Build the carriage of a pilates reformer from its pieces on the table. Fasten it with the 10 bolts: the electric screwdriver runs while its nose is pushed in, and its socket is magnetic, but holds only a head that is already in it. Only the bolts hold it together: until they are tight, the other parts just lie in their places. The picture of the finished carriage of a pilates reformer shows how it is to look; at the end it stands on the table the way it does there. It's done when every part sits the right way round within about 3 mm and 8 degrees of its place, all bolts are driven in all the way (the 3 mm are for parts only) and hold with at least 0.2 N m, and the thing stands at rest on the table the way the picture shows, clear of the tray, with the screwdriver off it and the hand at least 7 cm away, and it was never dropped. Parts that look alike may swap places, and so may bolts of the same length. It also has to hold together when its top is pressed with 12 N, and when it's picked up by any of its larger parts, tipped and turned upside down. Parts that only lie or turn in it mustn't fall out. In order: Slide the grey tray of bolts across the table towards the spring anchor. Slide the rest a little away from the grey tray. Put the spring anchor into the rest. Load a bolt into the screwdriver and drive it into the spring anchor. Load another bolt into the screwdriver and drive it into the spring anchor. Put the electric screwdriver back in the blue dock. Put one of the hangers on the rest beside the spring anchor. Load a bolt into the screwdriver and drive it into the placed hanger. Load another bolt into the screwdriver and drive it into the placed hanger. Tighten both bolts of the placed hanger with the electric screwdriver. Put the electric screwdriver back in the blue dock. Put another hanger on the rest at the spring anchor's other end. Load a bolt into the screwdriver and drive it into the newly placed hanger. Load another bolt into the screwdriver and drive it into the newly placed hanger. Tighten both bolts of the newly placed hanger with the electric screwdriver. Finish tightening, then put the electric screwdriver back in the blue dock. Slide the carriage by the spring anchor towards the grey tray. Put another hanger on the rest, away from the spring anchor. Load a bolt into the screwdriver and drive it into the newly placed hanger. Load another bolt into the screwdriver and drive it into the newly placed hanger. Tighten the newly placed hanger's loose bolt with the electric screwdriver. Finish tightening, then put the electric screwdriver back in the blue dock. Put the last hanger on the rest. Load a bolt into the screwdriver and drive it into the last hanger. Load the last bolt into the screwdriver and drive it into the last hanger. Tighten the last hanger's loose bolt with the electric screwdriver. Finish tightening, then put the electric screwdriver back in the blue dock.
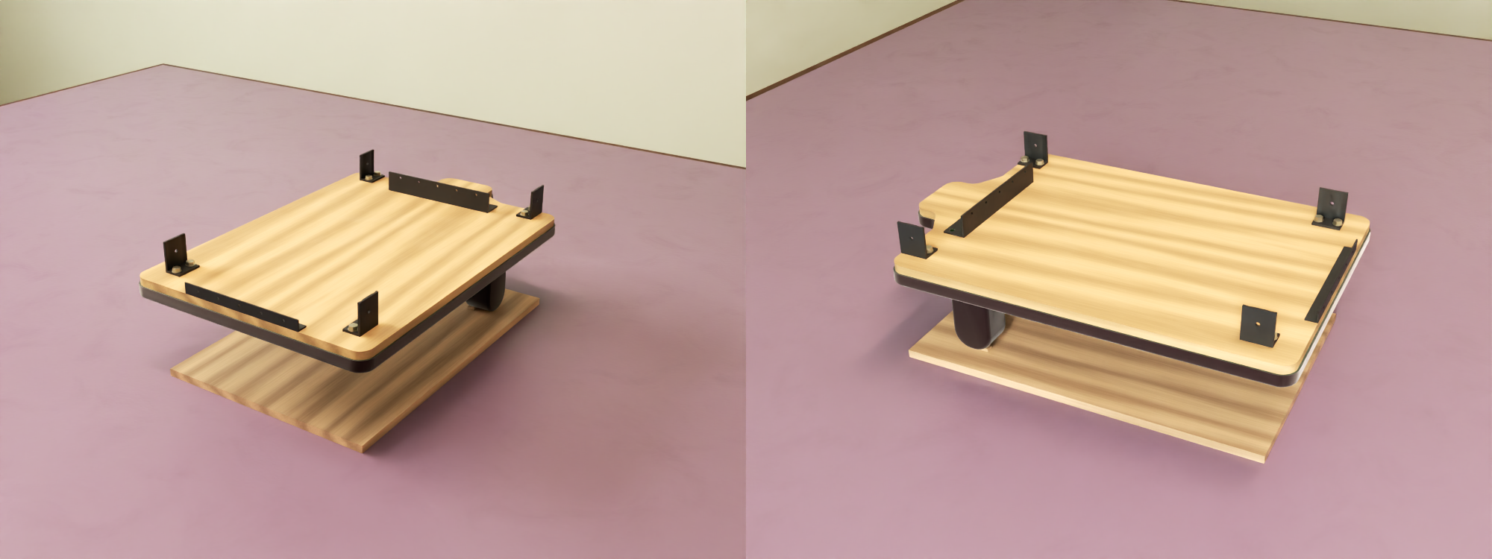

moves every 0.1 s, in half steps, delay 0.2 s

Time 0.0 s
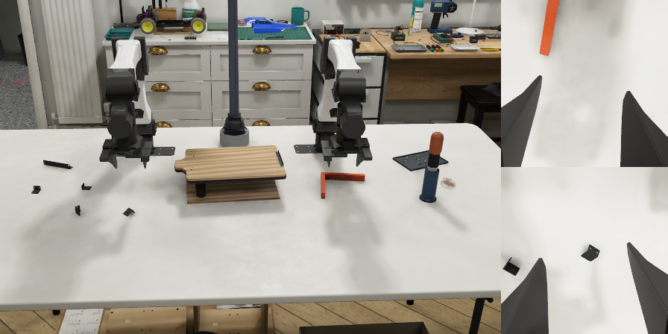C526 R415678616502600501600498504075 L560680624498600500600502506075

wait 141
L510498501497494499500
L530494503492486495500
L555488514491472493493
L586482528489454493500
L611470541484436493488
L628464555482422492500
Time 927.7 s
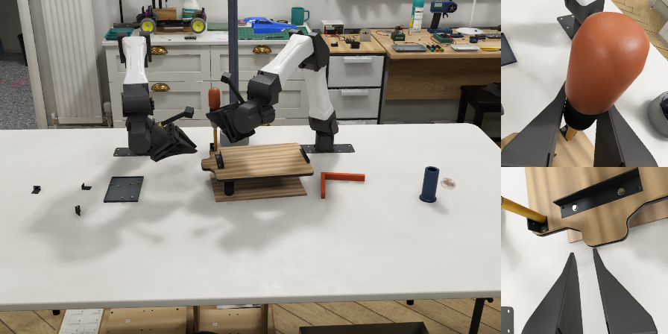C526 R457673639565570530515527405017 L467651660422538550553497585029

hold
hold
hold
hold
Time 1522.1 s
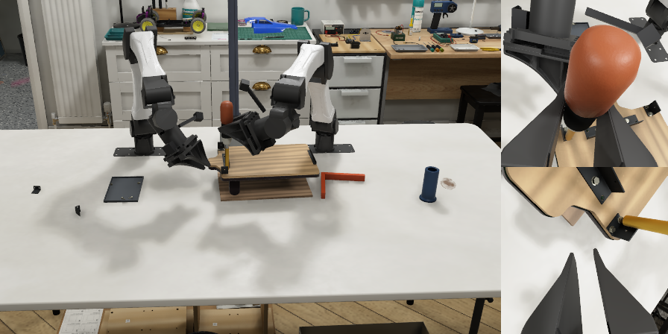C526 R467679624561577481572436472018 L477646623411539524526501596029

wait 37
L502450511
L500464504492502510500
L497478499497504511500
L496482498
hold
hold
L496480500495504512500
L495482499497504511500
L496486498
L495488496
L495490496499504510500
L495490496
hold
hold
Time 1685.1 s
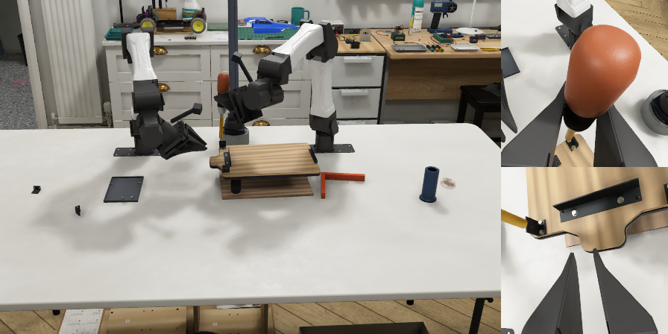C526 R463672643568569526511526404017 L472640666420539545553510584029

hold
hold
hold
hold
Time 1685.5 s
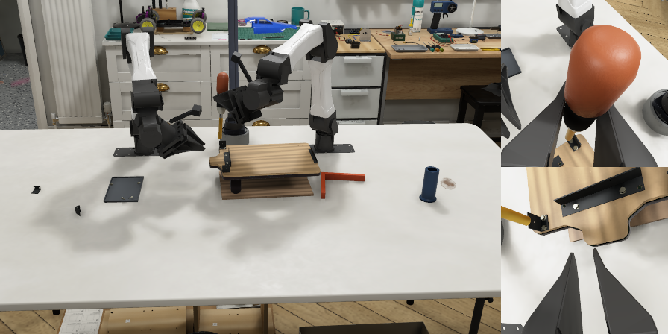C526 R462673643567569528510528405017 L472640666420539545553510584029

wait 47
R496486498494502501500 L494474501
R503484510488494495500 L497474502504504511500
R509482523478482487500 L500472504505504513500
R509480539466470483500 L501472506
R504480554453458476500 L501472509505506513500
R499480566443448474500 L502472511
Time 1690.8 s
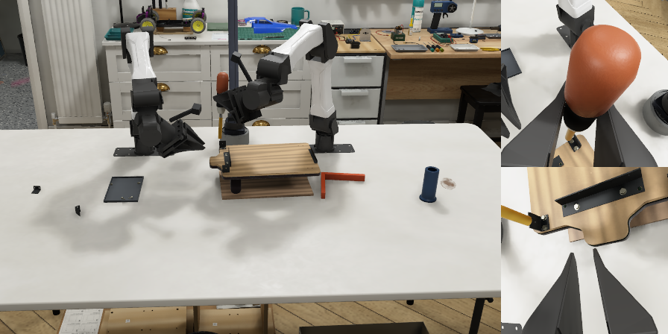C526 R463672644567569527513525404017 L472640666420539545553510584029

R494478569432440468500 L502474511
R492482570427436467500 L499484505509506511500
R488486570424432466500 L496494500512506509500
R485494569421430465500 L493504497516506507500
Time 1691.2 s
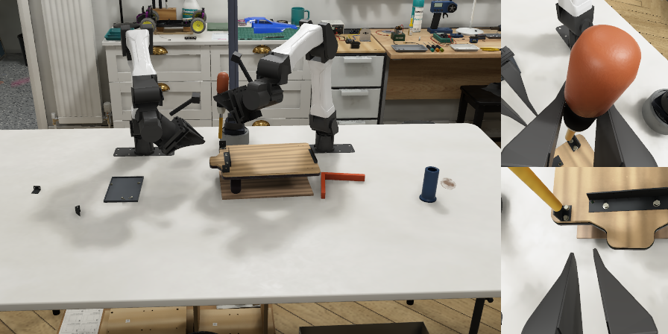C526 R462670653568569526537499407017 L472640666420539546553511584029

R483500566422430467500 L491510493517504506500
R483504561423434469500 L491506493516504507500
R483506554430440472500 L492500495514504508500
R488506542441450475500 L493494497512504509500
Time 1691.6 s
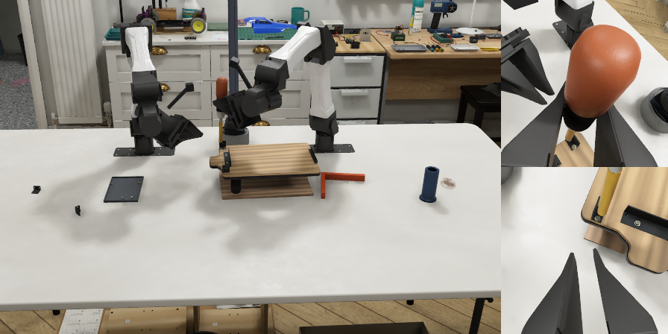C526 R459670662569569524559467426017 L471645665421539548554505584029

R491504528454462478500 L493490497
R495502519 L495484499
R500500512478482487500
hold
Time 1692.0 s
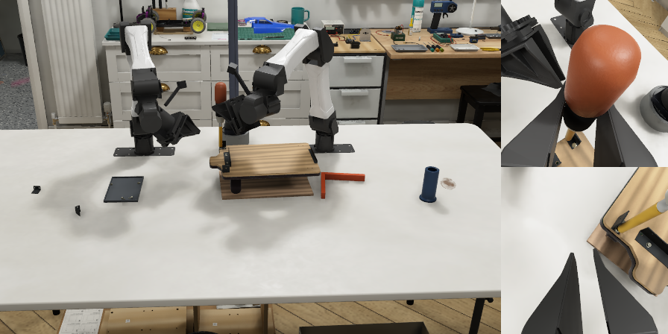C526 R457671666570568523568449447017 L471647665422539549554502584029

hold
hold
hold
hold
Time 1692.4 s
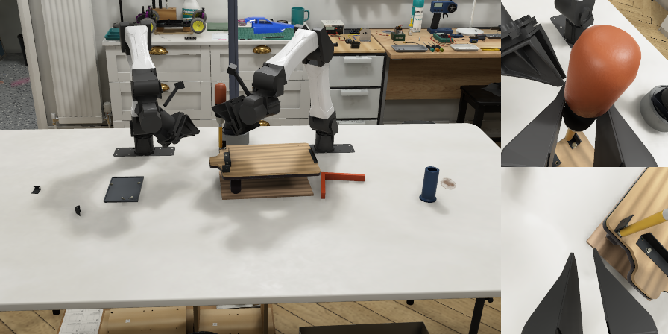C526 R456672667570568523569446451017 L471648665422539549554502584029

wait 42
R502496499500502500500 L496474500507502512500
R499498487511510507500
R501498474524522514500 L496472498509500511500
R505496462536534518500 L495470499512500512500
R512496449548546523500
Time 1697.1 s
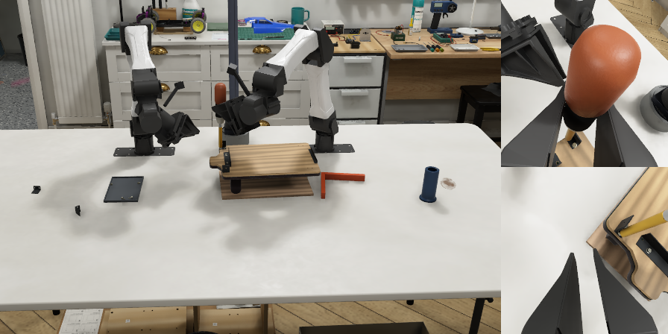C526 R456672667570568523568447450017 L471648664422539549554502584029

R514494441560556527500 L495468499513500511500
R515496435567564530500 L495470499
R515498431572568532500 L495472499513500511500
R512504430573570533500
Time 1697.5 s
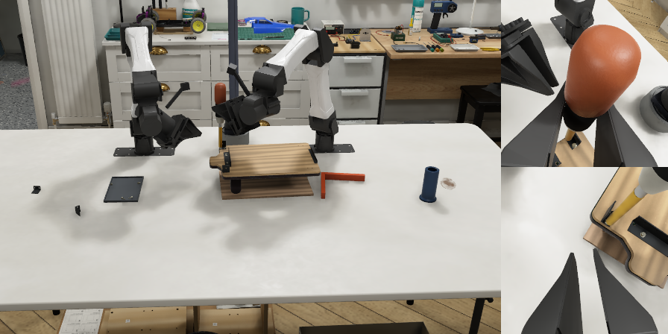C526 R458671661569569524561463430017 L471647664422539549554502584029

R509510429576572534500 L493474497513500511500
R507516429573570533500 L493476497
R504518432570566533500
R502518441560558530500
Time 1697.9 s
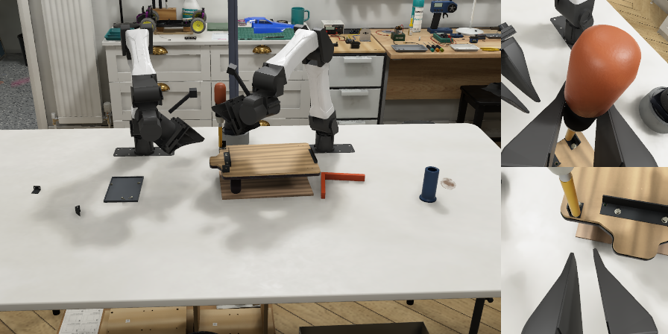C526 R461671651568569526537499407017 L470647664422538549554501584029

R499516452549546524500
R497514464537534520500
hold
hold
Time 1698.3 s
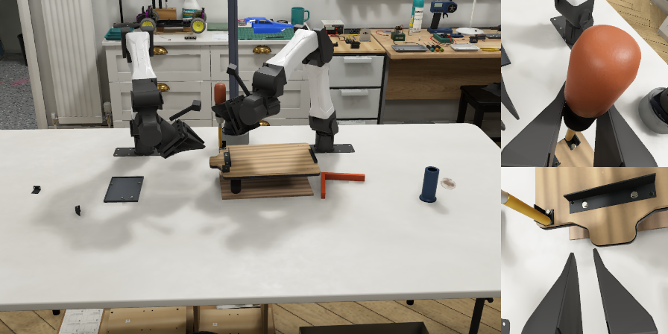C526 R462673645567569527517521404017 L470647664422538549554501584029

hold
hold
hold
hold
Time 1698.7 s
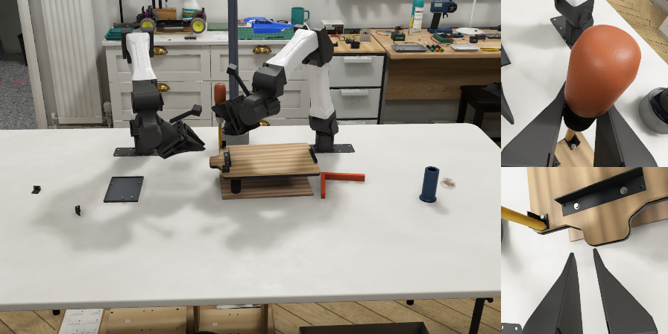C526 R463673644566569528511528405017 L470647664422538549554501584029

hold
hold
hold
hold
hold
hold
hold
hold
R492506491
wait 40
L495478499
L495484496508500509500
L495486496507500508500
L495488496
L492492495
L492498495508500505500
L493506492505500501500
L493514492506500499500
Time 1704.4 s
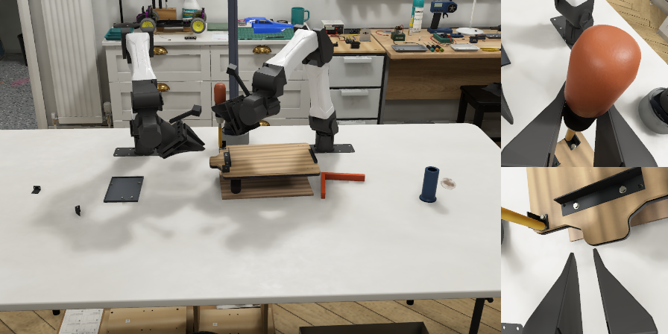C526 R462673643566569528510529405017 L470647664422538549554500584029

L495526491503500493500
L498544492502500487500
L499560491500498481500
L501578490500498472500
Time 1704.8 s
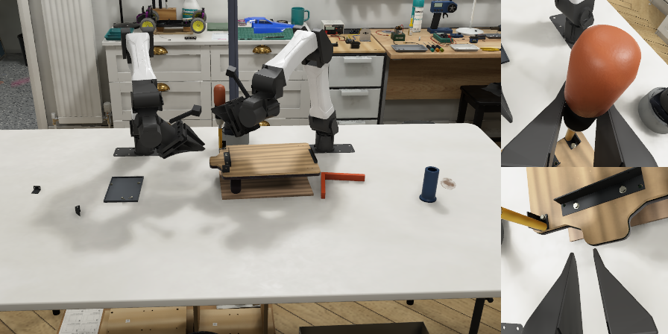C526 R462673643566569528510529405017 L470649664423539550554498584029

L502570492499498475500
L501538497496498486500
L501502502496498498500
L500470504498500508500
L501454506497500514500
L502450508498500515500
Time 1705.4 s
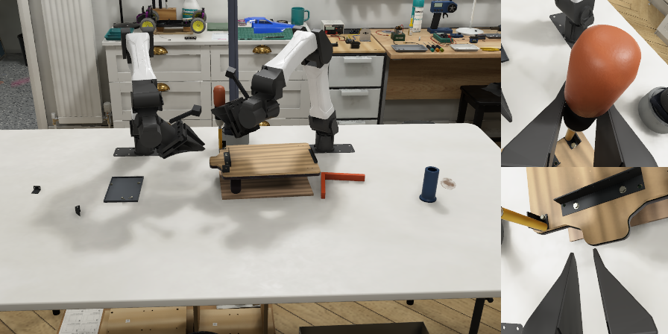C526 R462673643566569528510529405017 L470649664423539550554498584029

L502450508496502516500
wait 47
L500470504499500510500
L501514497500500496500
L499550491501500483500
L500570488502498476500
L500578488503498473500
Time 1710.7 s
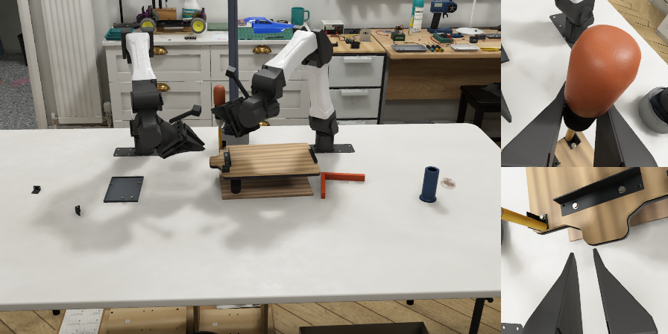C526 R462673643566569528510529405017 L470649664423539550554499584029

L500578488
L500550493500500481500
L499488503497500502500
L502444511496502516500
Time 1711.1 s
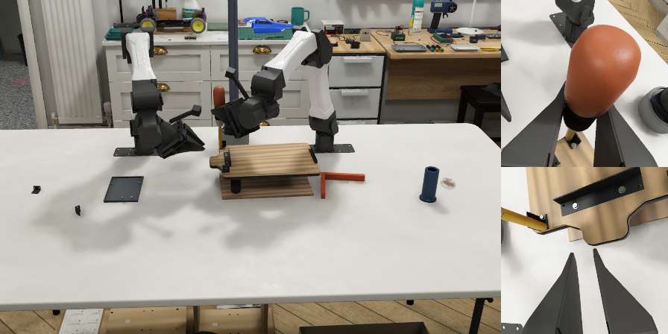C526 R462673643566569528510529405017 L470650664423539550554497584029

L502438511494502517500
L502440511494502517500
hold
hold
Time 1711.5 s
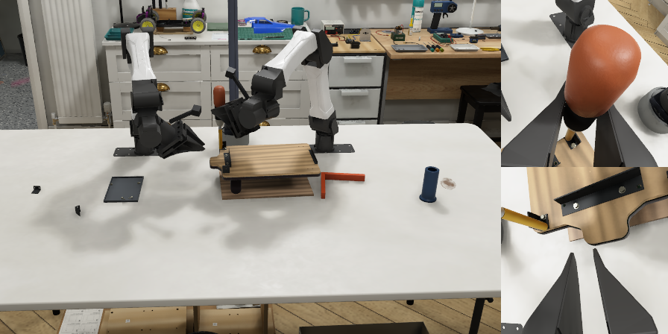C526 R462673643566569528510529405017 L470649664423539550554498584029

L502446511
hold
hold
hold
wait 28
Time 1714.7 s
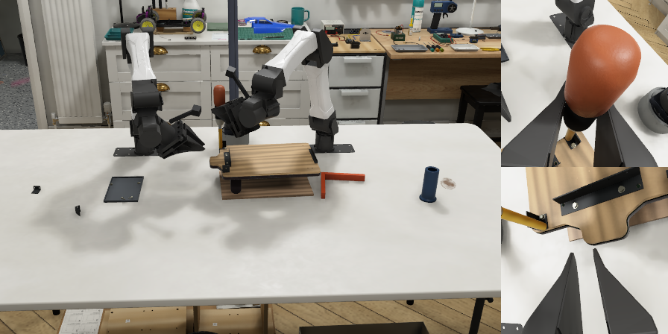C526 R462673643566569528510529405017 L470648664422539550554498584029

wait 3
R497508495503502505497
R509508504501496497500 L500454507498502515500
R526512512496488489496 L499460505502502515500
R541516515492482482500
R554524517487476475497 L499460505
R559530516488472472500
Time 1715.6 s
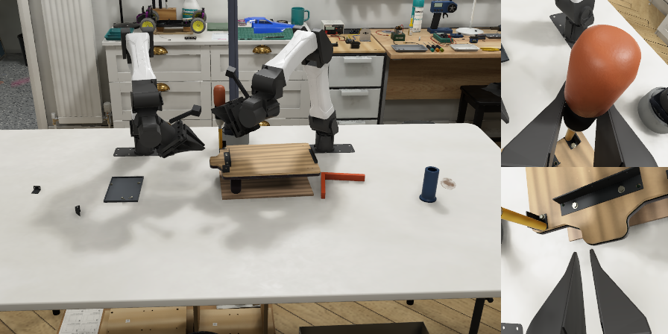C526 R463673643567569528512527405012 L470649664422539550554498584029

R554534512490474471500
R540532509493480476500
R527532507499486482500
R517528506502492487500
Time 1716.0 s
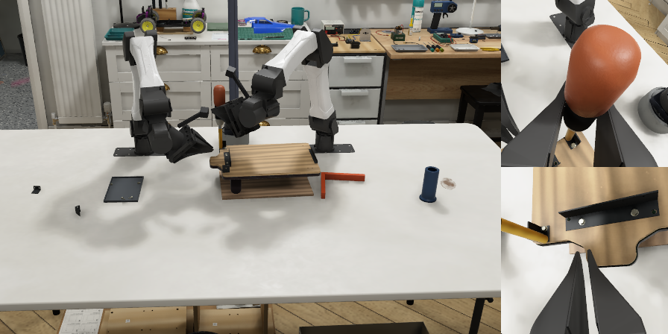C526 R470677646569564533525522406007 L470649664422539550554498584029

R510524506505494492503
R508520505504496495503
R508522505504496495497
R505528504504496500500 L500450507499502517500
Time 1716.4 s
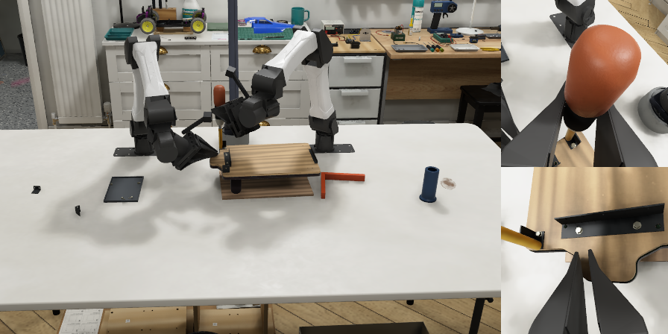C526 R472679646571561535529521406010 L470649664423539550554498584029

R501532506504496502500 L503438512495502519500
R500536507503496505500 L505426516493502523500
R498540508502496508500 L509412523489502525500
L514400527483502526500
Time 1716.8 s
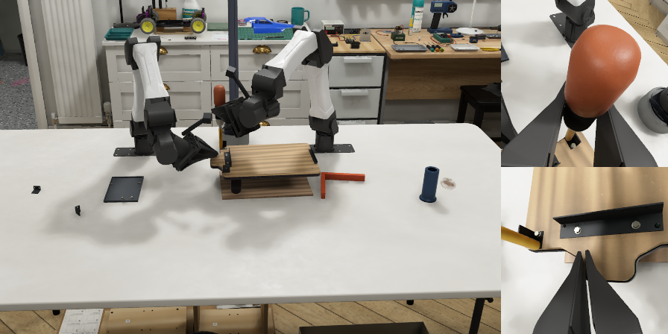C526 R472680646571561536529521407004 L470648664422539550553498584029

L518390531478502529500
R502518508499496503500 L519394533480502528500
R507496508495496496500 L515410529483502526500
R507482508491496493500 L511430522
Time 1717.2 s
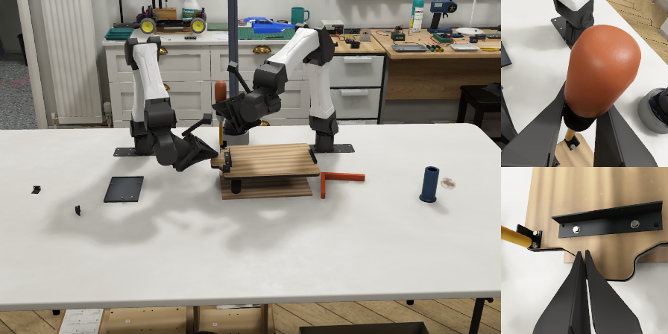C526 R472680646571561536529521407004 L472642666421539548553505584029

R507474508487496494500
R507472508486496492500
hold
hold
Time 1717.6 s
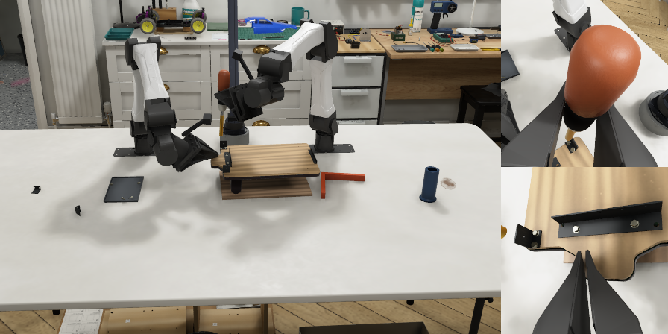C526 R472679646571561535529521407004 L473638667420538546553510584029

hold
hold
hold
hold
hold
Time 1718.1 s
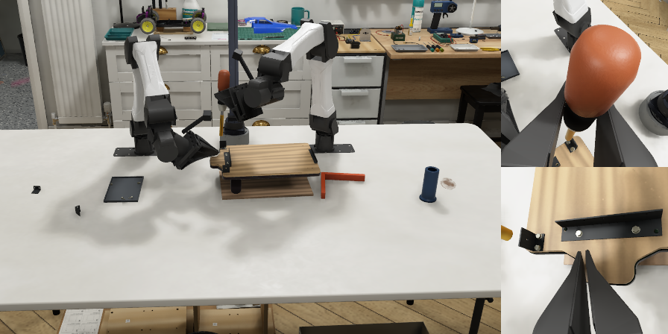C526 R473678646572561534529518406004 L473638667420538546553511584029

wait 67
L506458506497500514500
L508472486501496509500
R505484504491498496500 L514484461505488504500
R503478505487496498500 L527484433505480504500
R503468505479492501500 L543482405507470503500
R507460508469486502500 L561480383507462503500
R511456510456476505504 L575480372507458503500
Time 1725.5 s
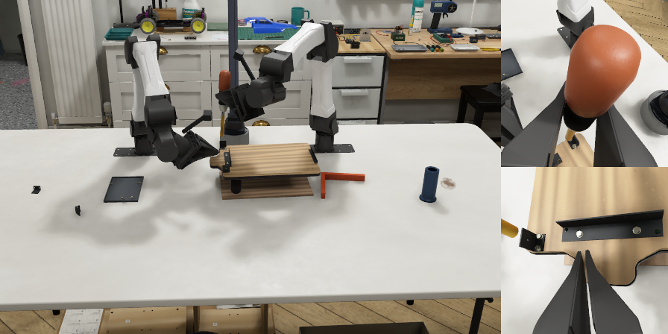C526 R473677646572561534530518406004 L475639663417538541548510587029

R514458512443464510500 L586478370505456504500
R517462513433454516503 L594478372505454504500
R514472515427446522500 L601476380505454504500
R511484514427442527500 L608476387506454506500
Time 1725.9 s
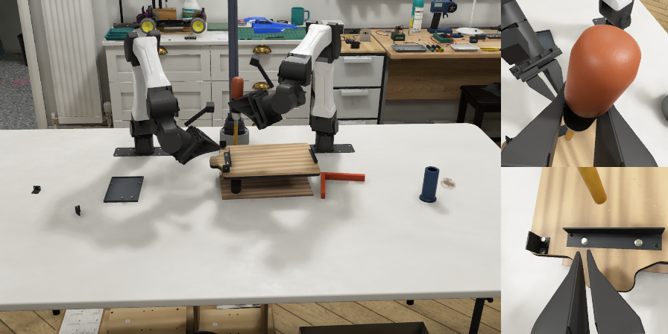C526 R475673647568567531538504408008 L487639644411539523528509595029

R506500510431438532500 L613478393506456506500
R501512506434436534503 L620480396503456505500
R498514501436434538500 L627478404503456505500
R496518498437434539500 L634476412504456507500
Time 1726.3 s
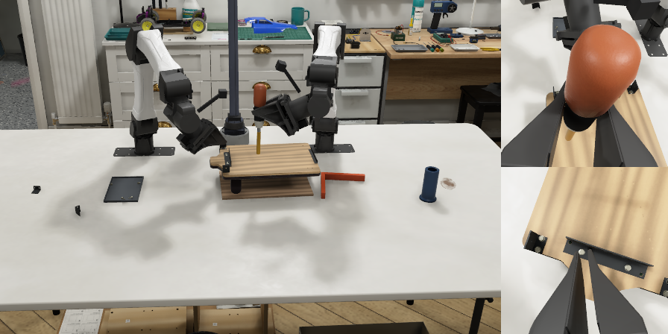C526 R479670649555581523561481423011 L504638628408539502505507600029

R494524494439432543500 L637476421504456507500
R492526491443432545504 L641476428504456507500
R492526486444430547500 L643478439504456507500
R492526479445430549500 L646480448504456507500
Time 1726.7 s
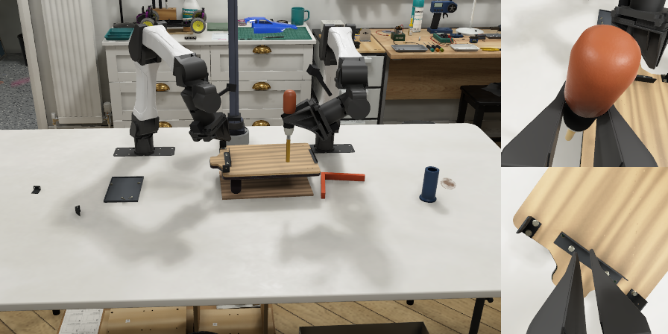C526 R482670649541591512580471448011 L522638616410539483484507599029

R491526477448432549500 L648480456502458508500
R494528474451436547503 L652480463502458508500
R497530467456444543500 L655480471501458506500
R500534465462456534500 L654482481502456508500
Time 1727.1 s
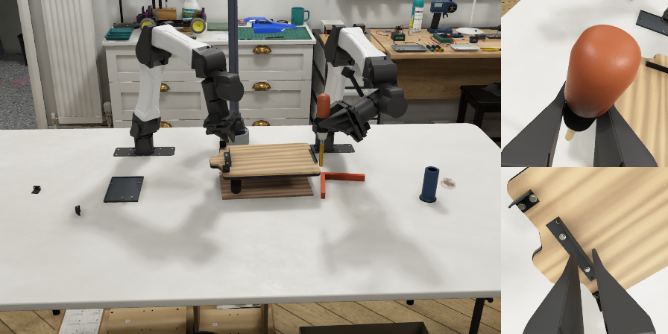C526 R484672648521598495597478486018 L548638608417540461460505591029

R493540472475468529500 L654480493500456507500
R488542479484480521500 L654480501500458507500
R490534483 L657478509499458505500
R495530487494492510500 L660478515496458505500
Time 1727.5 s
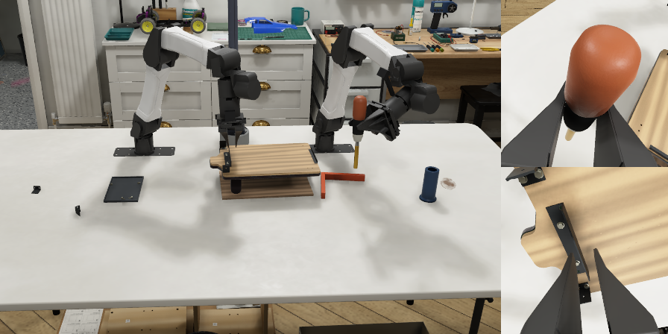C526 R484675647510598484599491507018 L568638606426540446442503582029

L658478523497458507500
L653480530497458507500
L650480537497458507500
L644482543496460505500
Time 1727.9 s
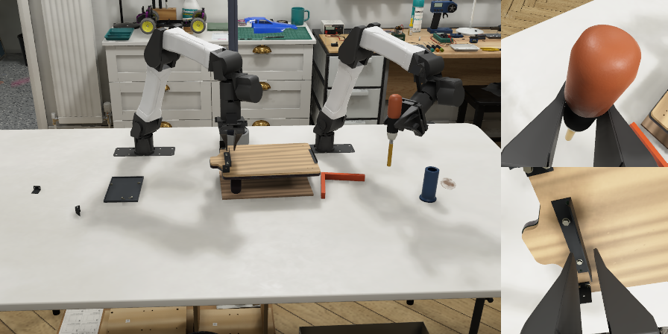C526 R483677645507598482599494510018 L592638609439540431426502567029

L632486550489464504500
L615494548485472502500
L589502540484480500500
L564510529485486502500
